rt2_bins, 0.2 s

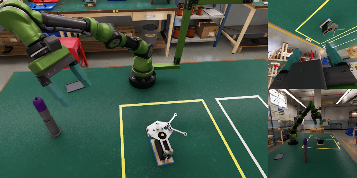R 457 -256 359, 30 46 -84, -84 55 0, 76. Camera 801 -128 683, -73 7 -68, 9 100 0

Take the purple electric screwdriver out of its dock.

0 108 98 128 151 112 106 49
